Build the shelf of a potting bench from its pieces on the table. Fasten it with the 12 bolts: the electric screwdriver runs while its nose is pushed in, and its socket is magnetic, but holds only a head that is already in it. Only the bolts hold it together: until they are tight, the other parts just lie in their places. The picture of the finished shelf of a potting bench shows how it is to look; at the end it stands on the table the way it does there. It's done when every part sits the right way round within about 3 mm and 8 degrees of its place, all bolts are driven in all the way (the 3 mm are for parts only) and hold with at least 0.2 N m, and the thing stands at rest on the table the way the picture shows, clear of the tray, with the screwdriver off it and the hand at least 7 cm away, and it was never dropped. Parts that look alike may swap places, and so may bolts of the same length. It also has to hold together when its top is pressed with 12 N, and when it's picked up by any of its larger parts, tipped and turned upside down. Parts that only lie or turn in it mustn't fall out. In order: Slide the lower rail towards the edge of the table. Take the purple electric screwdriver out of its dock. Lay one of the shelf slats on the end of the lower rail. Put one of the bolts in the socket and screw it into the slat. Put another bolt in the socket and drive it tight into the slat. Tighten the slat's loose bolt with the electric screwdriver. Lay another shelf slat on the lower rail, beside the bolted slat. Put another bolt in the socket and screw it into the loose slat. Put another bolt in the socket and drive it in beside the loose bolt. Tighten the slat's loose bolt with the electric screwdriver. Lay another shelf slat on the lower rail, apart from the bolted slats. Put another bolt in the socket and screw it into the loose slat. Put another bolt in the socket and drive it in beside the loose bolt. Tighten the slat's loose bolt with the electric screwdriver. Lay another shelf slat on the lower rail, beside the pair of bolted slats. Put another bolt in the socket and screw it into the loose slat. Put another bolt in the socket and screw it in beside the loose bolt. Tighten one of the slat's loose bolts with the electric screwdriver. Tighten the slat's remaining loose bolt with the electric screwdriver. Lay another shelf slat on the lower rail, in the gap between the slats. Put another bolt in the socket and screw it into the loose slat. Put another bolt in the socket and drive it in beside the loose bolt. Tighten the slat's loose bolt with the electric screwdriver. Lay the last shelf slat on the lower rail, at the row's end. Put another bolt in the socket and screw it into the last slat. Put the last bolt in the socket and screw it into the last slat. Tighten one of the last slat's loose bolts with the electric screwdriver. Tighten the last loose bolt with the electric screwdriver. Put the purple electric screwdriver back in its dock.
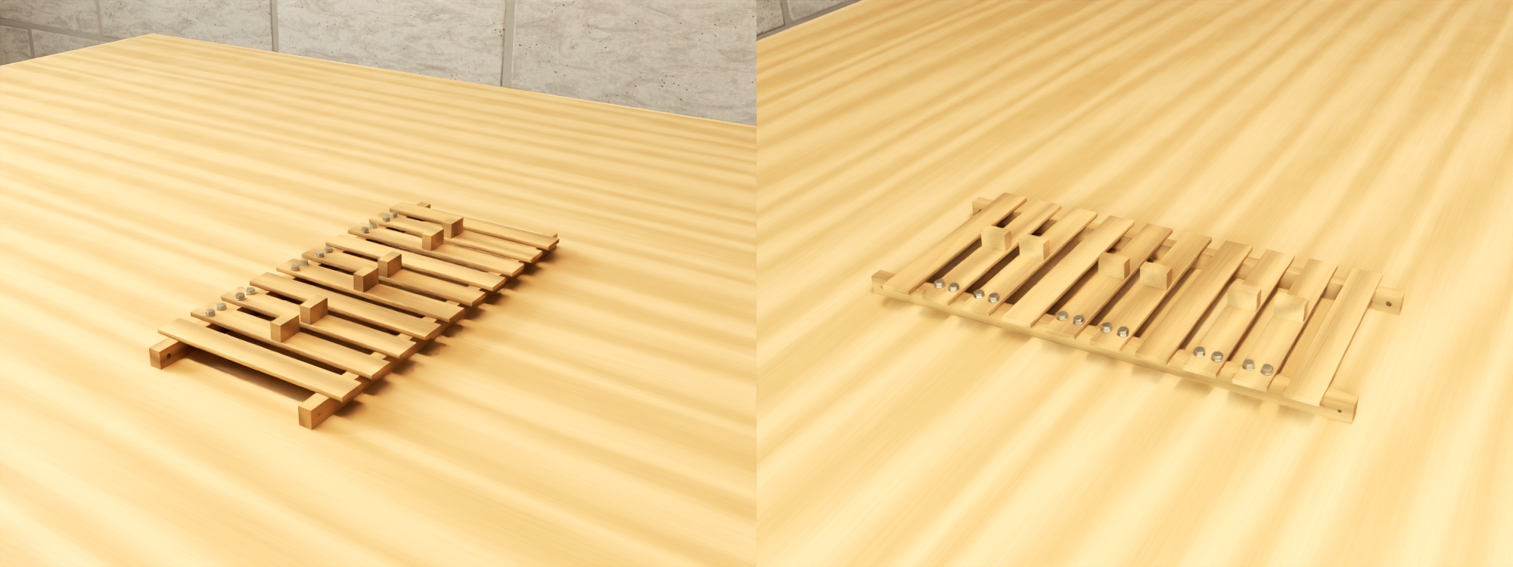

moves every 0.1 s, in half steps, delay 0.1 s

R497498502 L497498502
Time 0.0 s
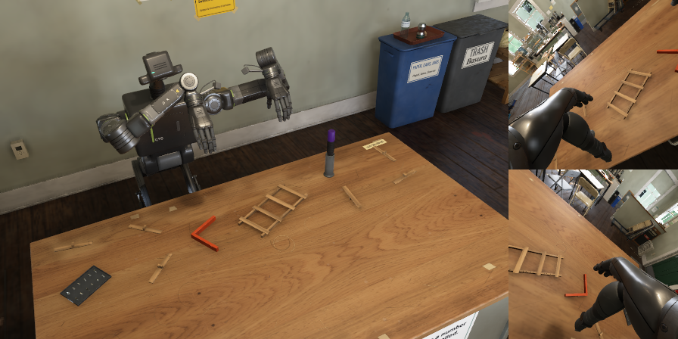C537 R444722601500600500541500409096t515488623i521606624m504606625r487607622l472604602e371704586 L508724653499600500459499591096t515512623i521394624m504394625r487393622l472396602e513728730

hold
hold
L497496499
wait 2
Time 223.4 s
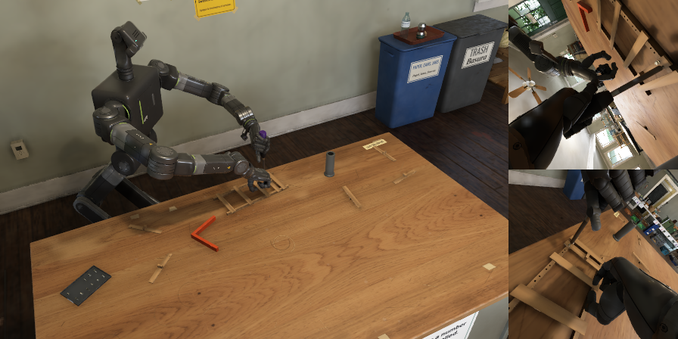C537 R489796617500600500582500557003t518534607i518561608m507543574r490540566l479539560e407719566 L507765645588527461542495591000t564403579i521463584m505470571r489472566l471455575e440751755

hold
hold
hold
hold
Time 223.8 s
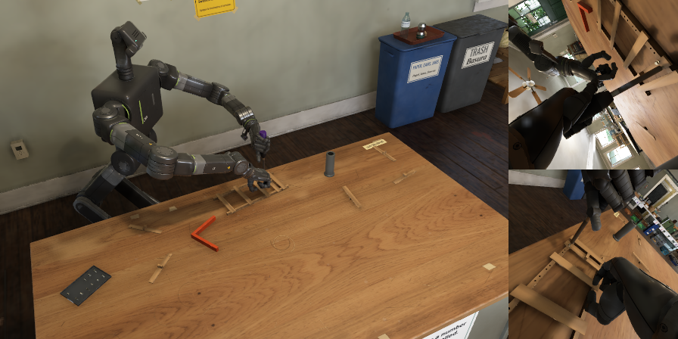C537 R489796617500600500582500557003t518534607i518561608m507543574r490540566l479539560e407719566 L507765645588527461542495591000t564403579i521463584m505470571r489472566l471455575e441751755

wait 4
L499498498
L500498500
hold
L499498503
L498498504
L496498505
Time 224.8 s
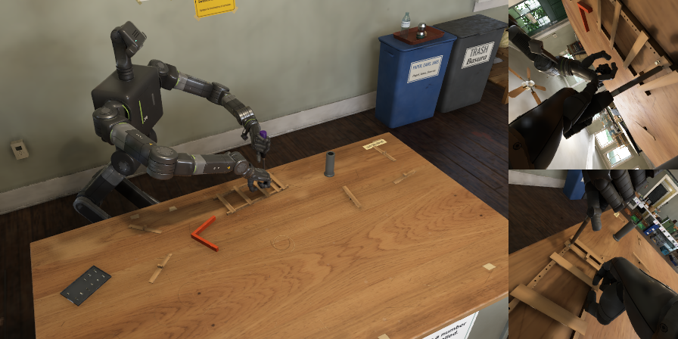C537 R489796617500600500582500557003t518534607i518561608m507543574r490540566l479539560e407719566 L507765645588528461542495591000t564403579i521463584m505470571r489472566l471455575e441751755

L494498501
hold
L495496496
hold
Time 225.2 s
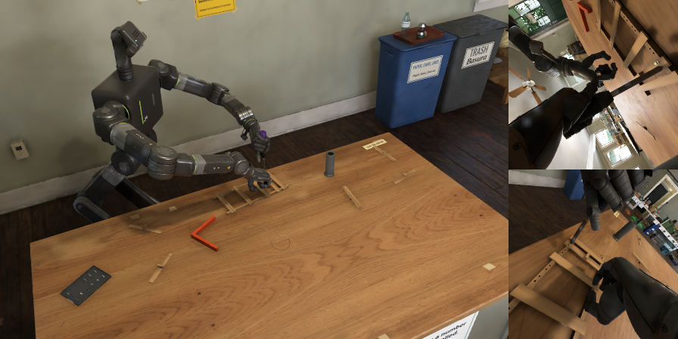C537 R489796617500600500582500557003t518534607i518561608m507543574r490540566l479539560e407719566 L507765645588527461542495591000t564403579i521463584m505470571r489472566l471455575e440751755

L501498497
L503498501
L502498503
L501496506
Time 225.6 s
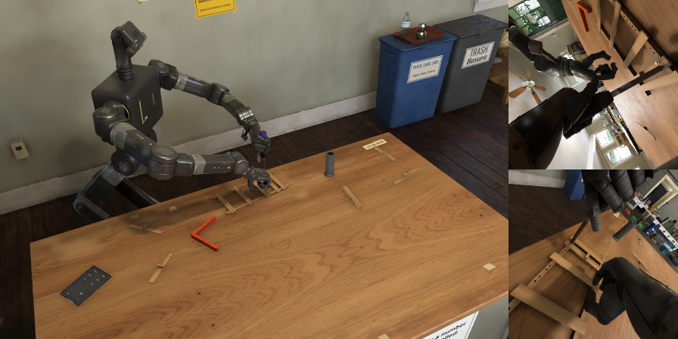C537 R489796617500600500582500557003t518534607i518561608m507543574r490540566l479539560e407719566 L507765645588527461542494591000t564403579i521463584m505470571r489472566l471455575e441751754

L497496506
hold
L493496504
L496496500
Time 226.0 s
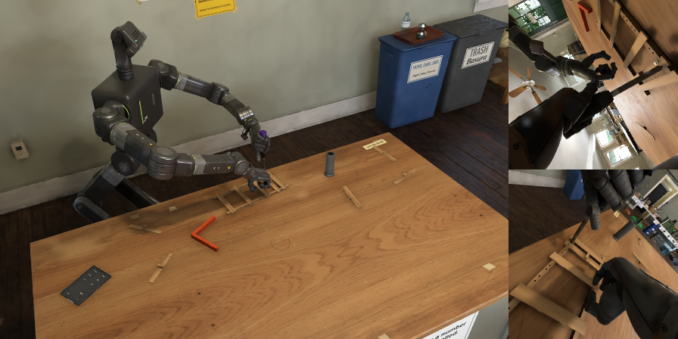C537 R489796616500600500582500557003t518534607i518561608m507543574r490540566l479539560e407719566 L507765646588527461542495591000t564403579i521463584m505470571r489472566l471455575e440751755

L499496498500500500500
L501498497
L501500497
L499504498
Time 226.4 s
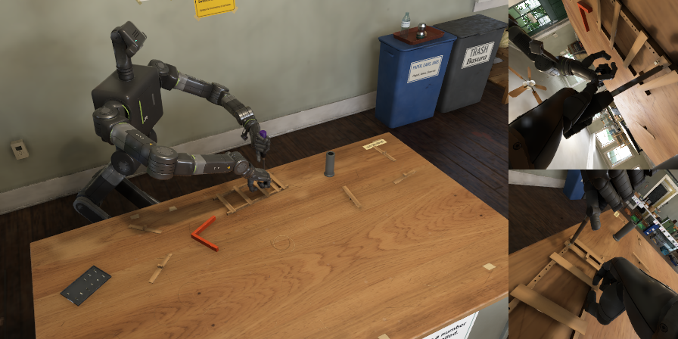C537 R489796617500600500582500557003t518534607i518561608m507543574r490540566l479539560e407719566 L507765646588527461541495591000t564403579i521463584m505470571r489472566l471455575e440751755

L499506498e502498499
L498508501
L500508500
Lm500499497
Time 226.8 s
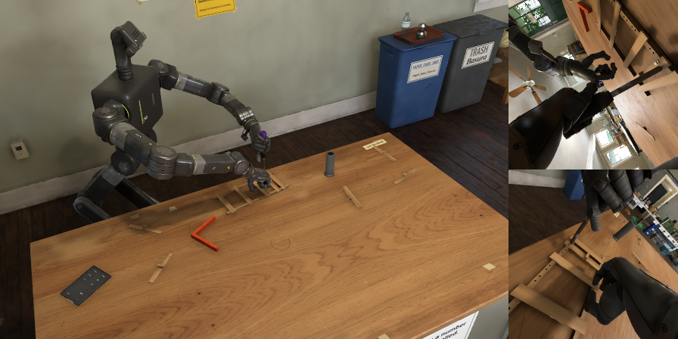C537 R489796617500600500582500557003t518534607i518561608m507543574r490540566l479539560e407719566 L507765645588527461542495591000t564403579i521463584m505470571r489472566l471455575e441751755

L500506500
hold
hold
hold
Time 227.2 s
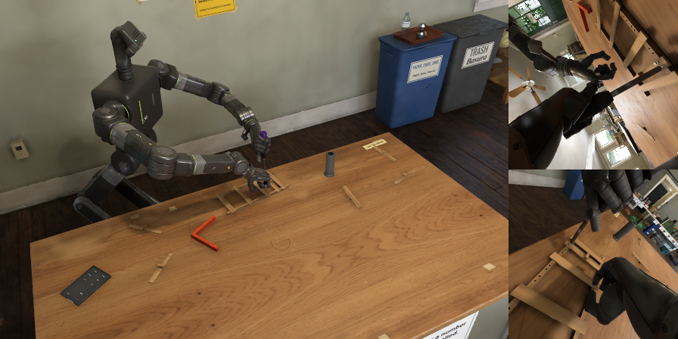C537 R489796617500600500582500557003t518534607i518561608m507543574r490540566l479539560e407719566 L507765645588528461542495591000t564403579i521463584m505470571r489472566l471455575e441751755

hold
hold
hold
L498502501
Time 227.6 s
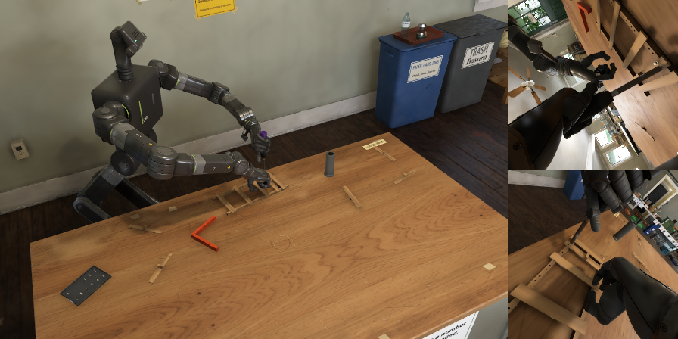C537 R489796617500600500582500557003t518534607i518561608m507543574r490540566l479539560e407719566 L507765645588528461542495591000t564403579i521463584m505470571r489472566l471455575e441751755

L498500501
L498498501
L497498502
L497498502
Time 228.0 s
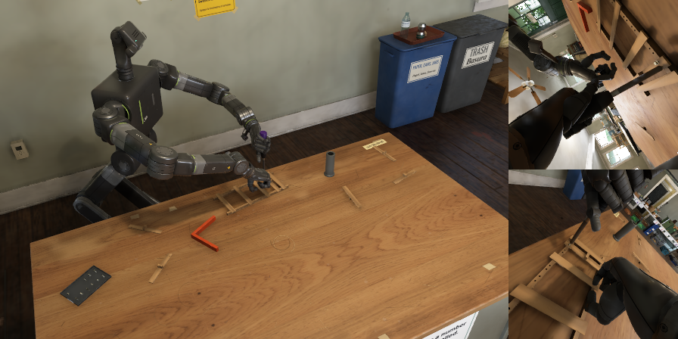C537 R489796617500600500582500557003t518534607i518561608m507543574r490540566l479539560e407719566 L507765645588528461542495591000t564403579i521463584m505470571r489472566l471455575e441751755

hold
hold
hold
hold
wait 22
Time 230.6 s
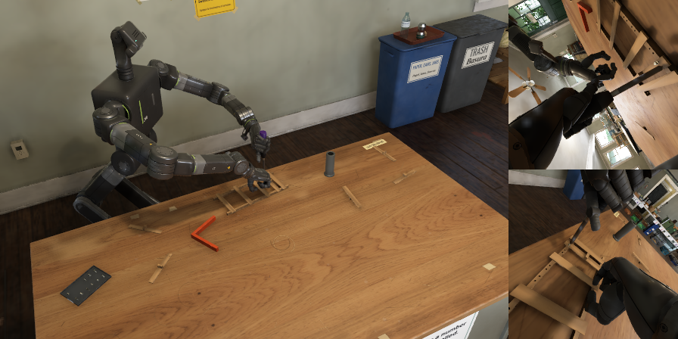C537 R489796617500600500582500557003t518534607i518561608m507543574r490540566l479539560e407719566 L507765645588527461542495591000t564403579i521463584m505470571r489472566l471455575e441751755

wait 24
L498500501
L498504501
L500510500
L502518499
L506524499
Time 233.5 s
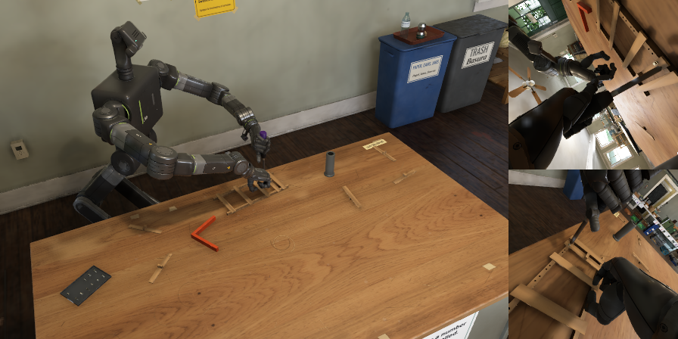C537 R489796617500600500582500557003t518534607i518561608m507543574r490540566l479539560e407719566 L507766645588527461542495591000t564403579i521463584m505470571r489472566l471455575e440751755

L508528498
L508532498i500500497m500499497
hold
L503532501m500499497
